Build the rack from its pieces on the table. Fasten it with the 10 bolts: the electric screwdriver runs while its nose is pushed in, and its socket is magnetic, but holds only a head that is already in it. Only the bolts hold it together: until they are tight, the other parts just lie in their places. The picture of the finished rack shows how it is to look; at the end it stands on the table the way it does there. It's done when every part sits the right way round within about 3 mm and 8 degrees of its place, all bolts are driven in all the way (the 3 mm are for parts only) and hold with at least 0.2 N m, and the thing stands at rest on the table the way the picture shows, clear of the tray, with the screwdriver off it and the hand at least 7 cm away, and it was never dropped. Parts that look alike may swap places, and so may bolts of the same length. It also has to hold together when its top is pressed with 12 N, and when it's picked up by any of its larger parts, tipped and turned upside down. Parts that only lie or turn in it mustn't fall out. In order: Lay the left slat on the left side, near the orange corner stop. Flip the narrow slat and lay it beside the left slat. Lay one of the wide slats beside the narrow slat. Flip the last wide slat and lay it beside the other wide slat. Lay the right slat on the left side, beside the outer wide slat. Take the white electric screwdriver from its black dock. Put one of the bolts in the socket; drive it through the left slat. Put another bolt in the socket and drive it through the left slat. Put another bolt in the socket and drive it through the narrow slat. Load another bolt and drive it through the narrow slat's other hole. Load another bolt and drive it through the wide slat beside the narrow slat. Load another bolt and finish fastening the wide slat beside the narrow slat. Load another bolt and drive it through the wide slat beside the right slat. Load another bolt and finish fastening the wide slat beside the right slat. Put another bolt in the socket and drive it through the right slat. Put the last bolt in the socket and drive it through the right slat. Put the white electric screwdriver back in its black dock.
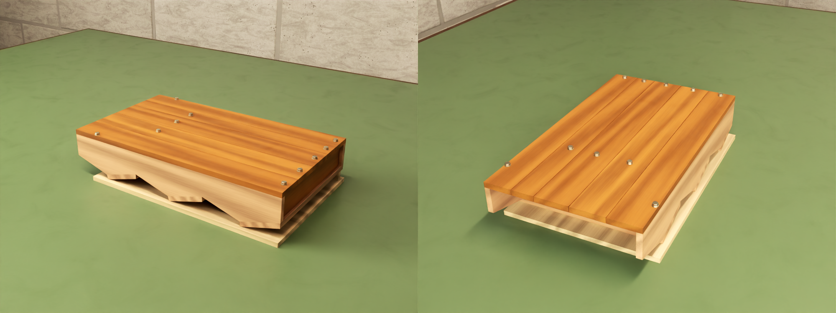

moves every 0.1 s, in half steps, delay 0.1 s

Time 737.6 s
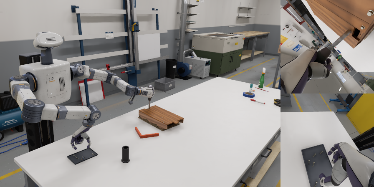C518 R420686555518597483403521513043t515507619i515586619m506544574r490540566l478539560e371614522 L533651706548509588415480548000t535436603i520461566m505463567r491469564l479470563e445632743

Lm500492493
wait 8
Lm500492494
hold
hold
hold
hold
hold
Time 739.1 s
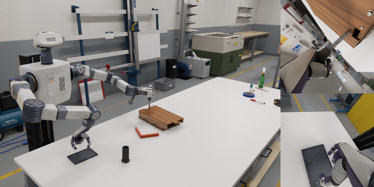C518 R420686555518597483403521513043t515507619i515586619m506544574r490540566l478539560e371614522 L533651706548509588415480548000t535436603i520461566m506463567r491469564l479470563e445632743

hold
hold
hold
hold
hold
hold
Lm499493493
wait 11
Li500494491m500492494
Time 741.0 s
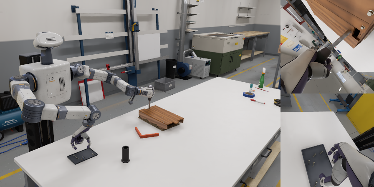C518 R420686555518597483403521513043t515507619i515586619m506544574r490540566l478539560e371614522 L533651706548509588415480548000t535436603i520461566m505463567r491469564l479470563e445632743

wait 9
Li500494492
hold
hold
hold
hold
hold
hold
hold
Lm500493493
hold
hold
hold
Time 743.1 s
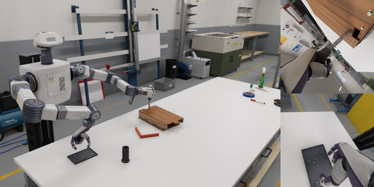C518 R420686555518597483403521513043t515507619i515586619m506544574r490540566l478539560e371614522 L533651706548509588415480548000t535436603i520461566m506463566r491469564l479470563e445632743

hold
hold
hold
hold
hold
hold
hold
Lm499492494
hold
Lr498490490
hold
hold
Li501494492
hold
hold
hold
Lr499490491
Li500494492
Lm500492493
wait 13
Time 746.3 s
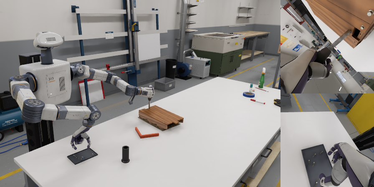C518 R420686555518597483403521513043t515507619i515586619m506544574r490540566l478539560e371614522 L533651706548509588415480548000t535436603i520461566m505463567r491469564l479470563e445632743

hold
hold
hold
hold
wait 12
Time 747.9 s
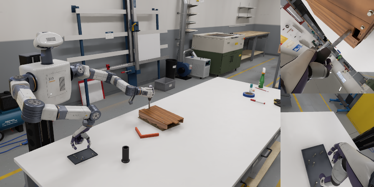C518 R420686555518597483403521513043t515507619i515586619m506544574r490540566l478539560e371614522 L533651706548509588415480548000t535436603i520461566m505463567r491469564l479470563e445632743

hold
hold
hold
hold
Lr499489491
hold
hold
hold
hold
Lm500492494
Lr498490491
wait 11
Lm499493493
hold
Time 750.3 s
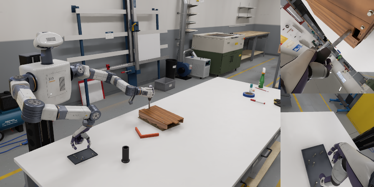C518 R420686555518597483403521513043t515507619i515586619m506544574r490540566l478539560e371614522 L533651706548509588415480548000t535436603i520461566m505463567r491469564l478470563e445632743

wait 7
Lm500492494
hold
hold
Lr499490490
hold
